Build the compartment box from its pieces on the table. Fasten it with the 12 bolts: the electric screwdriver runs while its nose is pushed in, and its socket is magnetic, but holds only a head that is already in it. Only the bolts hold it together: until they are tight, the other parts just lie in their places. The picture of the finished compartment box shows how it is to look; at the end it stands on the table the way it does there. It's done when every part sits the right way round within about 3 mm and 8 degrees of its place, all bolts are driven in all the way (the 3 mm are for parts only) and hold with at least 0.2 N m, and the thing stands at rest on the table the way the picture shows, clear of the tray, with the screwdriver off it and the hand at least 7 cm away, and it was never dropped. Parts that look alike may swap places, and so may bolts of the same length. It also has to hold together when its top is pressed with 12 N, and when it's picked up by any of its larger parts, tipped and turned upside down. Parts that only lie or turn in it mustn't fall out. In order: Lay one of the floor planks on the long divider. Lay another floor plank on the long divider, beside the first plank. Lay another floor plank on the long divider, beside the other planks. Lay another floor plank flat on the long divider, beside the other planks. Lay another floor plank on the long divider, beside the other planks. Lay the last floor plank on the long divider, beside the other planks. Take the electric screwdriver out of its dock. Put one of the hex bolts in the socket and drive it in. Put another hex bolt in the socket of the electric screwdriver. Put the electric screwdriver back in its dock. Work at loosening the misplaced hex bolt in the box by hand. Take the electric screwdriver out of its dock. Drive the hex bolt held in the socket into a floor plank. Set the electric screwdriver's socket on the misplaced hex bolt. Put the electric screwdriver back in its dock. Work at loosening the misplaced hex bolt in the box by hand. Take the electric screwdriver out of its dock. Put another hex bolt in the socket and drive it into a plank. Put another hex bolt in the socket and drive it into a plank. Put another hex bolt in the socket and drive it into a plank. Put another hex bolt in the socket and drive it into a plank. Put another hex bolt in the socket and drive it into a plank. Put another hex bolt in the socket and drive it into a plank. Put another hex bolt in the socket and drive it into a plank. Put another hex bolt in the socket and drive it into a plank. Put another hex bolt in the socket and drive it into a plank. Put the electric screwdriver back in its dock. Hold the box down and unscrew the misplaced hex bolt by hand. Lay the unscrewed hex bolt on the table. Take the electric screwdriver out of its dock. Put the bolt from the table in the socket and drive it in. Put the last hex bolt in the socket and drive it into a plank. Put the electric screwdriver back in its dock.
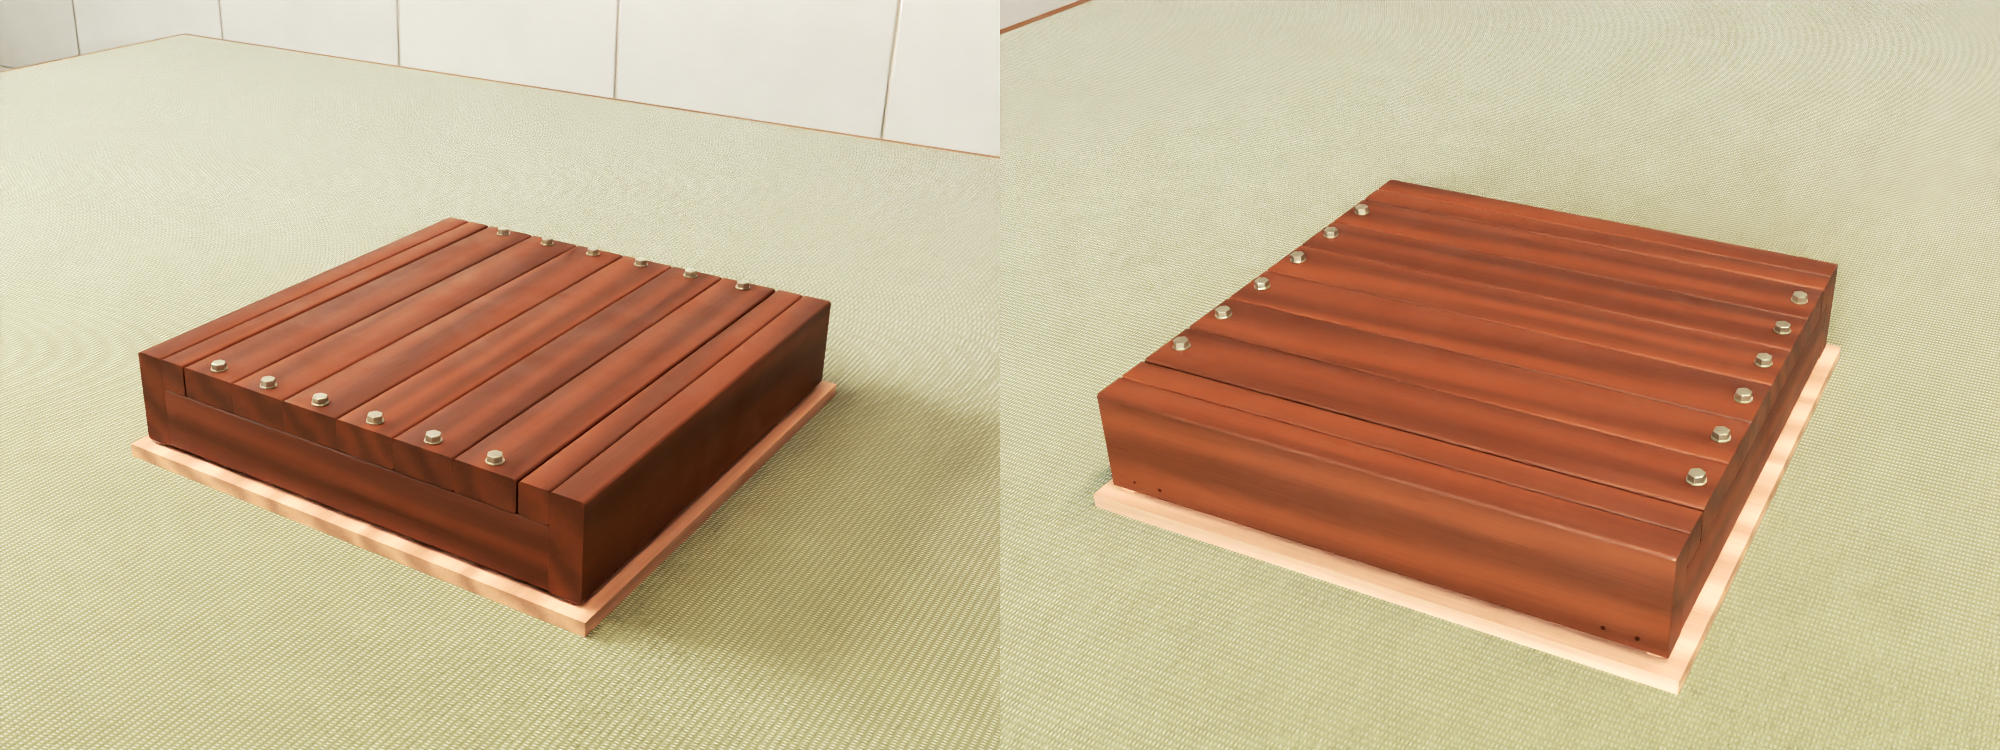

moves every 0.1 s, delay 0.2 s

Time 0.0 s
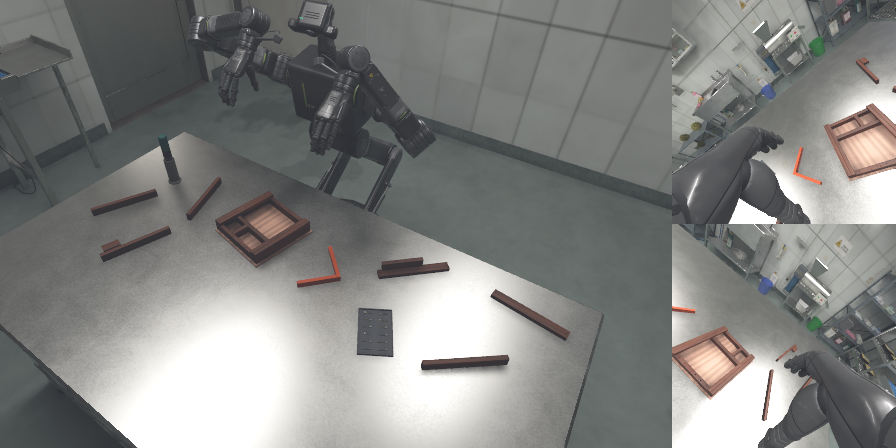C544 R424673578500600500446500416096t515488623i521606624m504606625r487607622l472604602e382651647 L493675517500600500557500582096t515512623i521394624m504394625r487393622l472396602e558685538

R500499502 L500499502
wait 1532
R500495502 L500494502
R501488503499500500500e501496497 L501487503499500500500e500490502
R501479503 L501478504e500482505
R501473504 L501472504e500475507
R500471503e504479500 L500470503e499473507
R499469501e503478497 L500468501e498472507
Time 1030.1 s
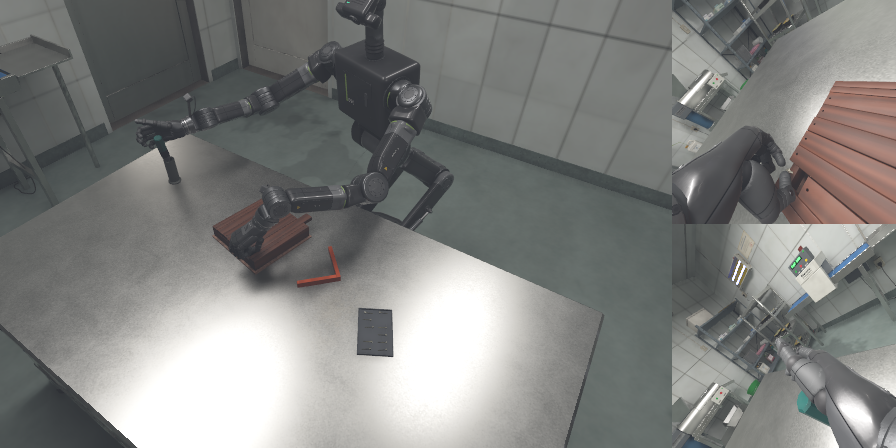C544 R338717574460512409408502540000t564596580i523581604m505584611r487578606l468568591e426725668 L431756482501600499596499527001t518465606i518441608m506456574r490459566l479461560e525721520

L501502501
L501501500
hold
L501500500
hold
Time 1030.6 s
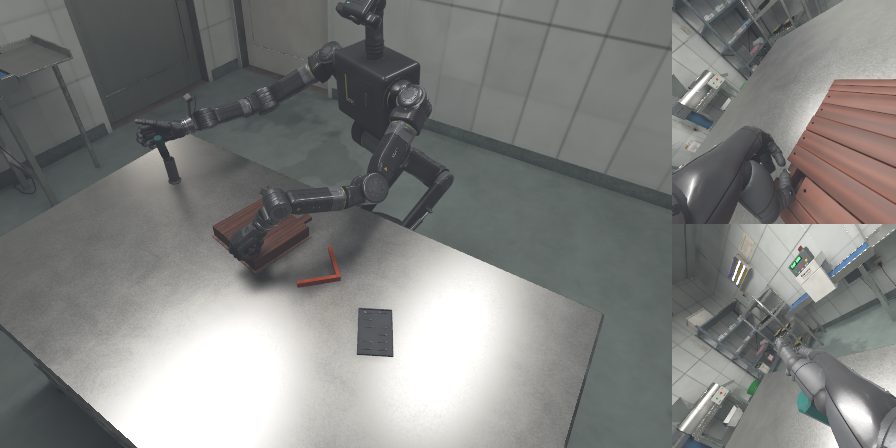C544 R338717574460512409408502540000t564596580i523581604m505584611r487578606l468568591e426725668 L431758482500600500596500527001t518465606i518441608m506456574r490459566l479461560e525722521

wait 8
Lt500498500i500502500
Lt500495500i501505500
hold
Lt500501500i501505500
Lt500501499i500501499
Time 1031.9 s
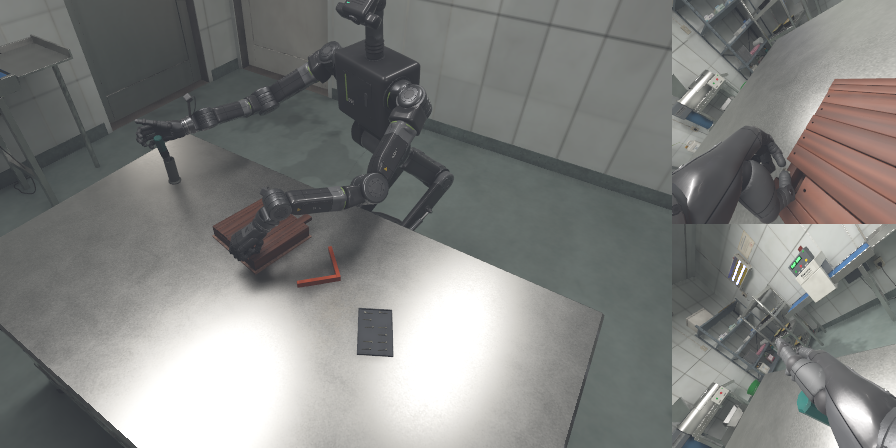C544 R338717574460512409408502540000t564596580i523581604m505584611r487578606l468568591e426725668 L431758482500600500596500527000t518463606i519443608m506456574r490459566l479461560e525722521

Lt500498498i500502498m500500498r500500499l500500499
Lt500496498i500503498m500500497r500500497l500500497
Lt501495498m500500497
Lt501497499m500500497r500500497l500500497
Lt501497499m500500497r500500497
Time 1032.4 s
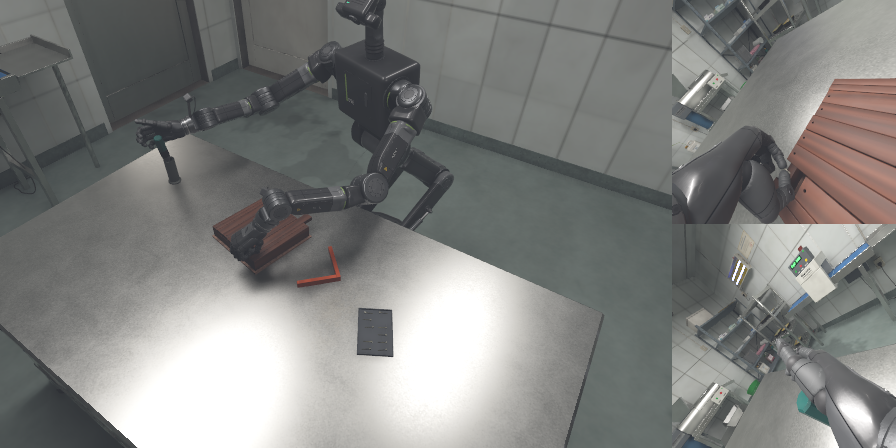C544 R338717574461512409408502540000t564596580i523581604m505584611r487578606l468568591e426725668 L431758482500600500596500527000t517463606i519446607m506456573r490459565l479461558e525722521

Lm500500497r500500497l500500498
Lm500500497r500499498l500499498
hold
Lr500499499
hold
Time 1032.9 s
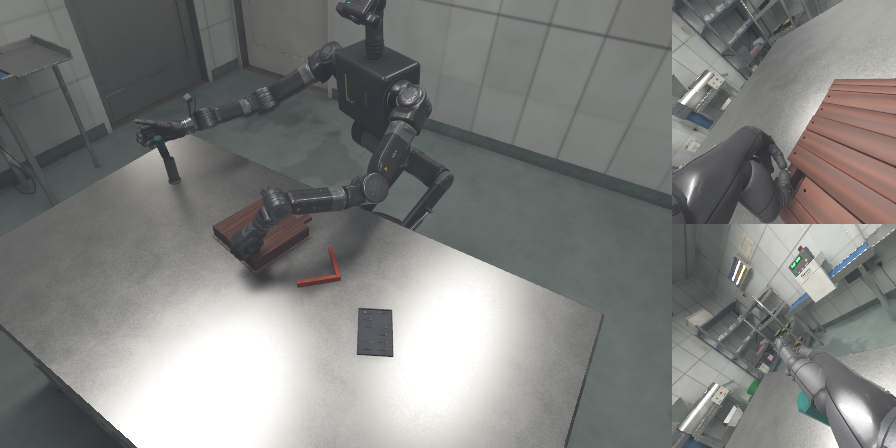C544 R338717574460512409408502540000t564596580i523581604m505584611r487578606l468568591e426725668 L431758482500600500596500527000t517463606i519446608m506456567r490459560l479460554e525722521

hold
hold
hold
Lm500500501r500500501l500500501
Li501503498
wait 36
Lt501499500i500502499
Lt501500500i500501500
Lt500501500i500499500
Lt500502500i500498500
Li500498500
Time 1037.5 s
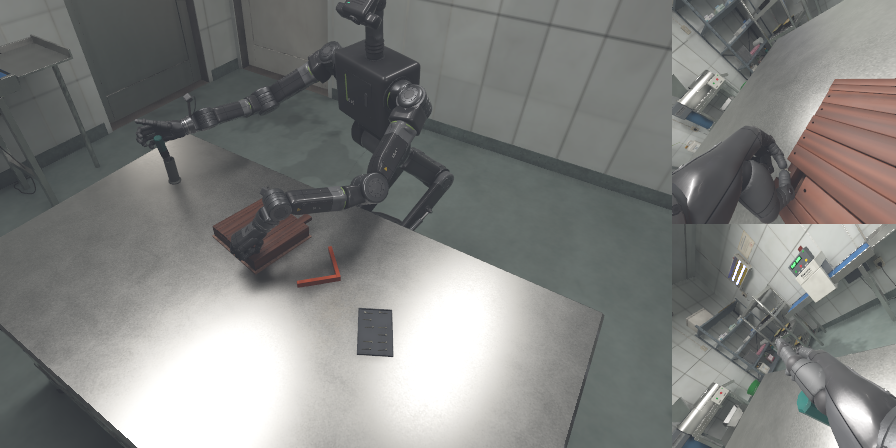C544 R338717574460512409408502540000t564596580i523581604m505584611r487578606l468568591e426725668 L431758482500600500596500527000t518463606i519446608m506456568r490458560l479459555e525722521

hold
Lt500501500i500499500
Lt500500501i500498500m500500502r500500502l500500502
L501498500500499500500i499498500m500501504l500501503
L501499500500497500500i499498500m500500505l500502503
L501499500500495500500r500500502l500501502
L501500501500493500500m500500502l500500502
L501500501500492500500
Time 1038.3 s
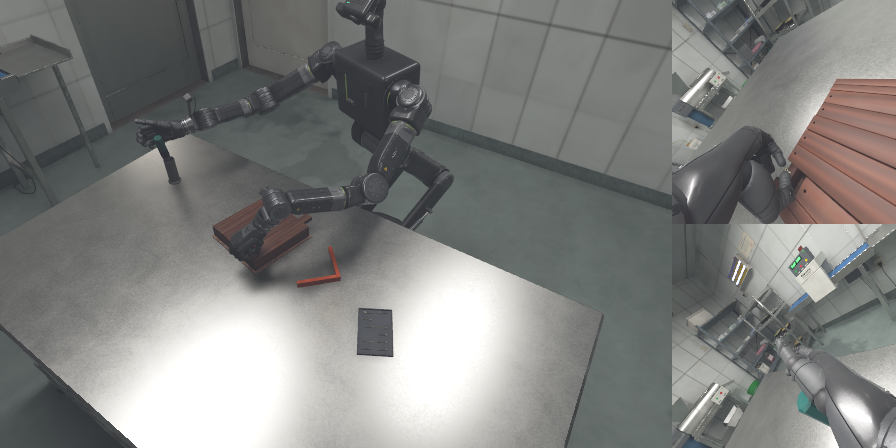C544 R338717574460512409408502540000t564596580i523581604m505584611r487578606l468568591e426725668 L431758482500600500595500530001t518465607i518441608m506456572r490458562l478461558e525722521

L501500501500492500500r500501501
L501500500500493500500
L501500501500495500500r500501501
hold
Lt500499499
